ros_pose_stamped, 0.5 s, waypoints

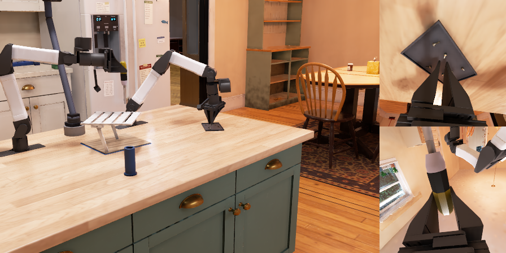R 277 106 324, 48 87 -7, -88 48 0, 27. L 416 538 33, 0 18 -98, -100 -3 0, 11. Camera 1772 -1031 548, -67 70 -25, 72 69 0
right_pose: {position: {x: 0.2768, y: 0.1059, z: 0.3244}, orientation: {x: -0.374, y: 0.629, z: 0.347, w: 0.587}}
right_gripper: {position: 0.0275}
left_pose: {position: {x: 0.4164, y: 0.5376, z: 0.0330}, orientation: {x: -0.715, y: 0.693, z: 0.065, w: 0.066}}
left_gripper: {position: 0.0109}

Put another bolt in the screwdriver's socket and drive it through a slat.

right_pose: {position: {x: 0.2768, y: 0.1061, z: 0.3247}, orientation: {x: -0.374, y: 0.629, z: 0.346, w: 0.587}}
right_gripper: {position: 0.0175}
left_pose: {position: {x: 0.4183, y: 0.5402, z: 0.0285}, orientation: {x: -0.717, y: 0.690, z: 0.066, w: 0.071}}
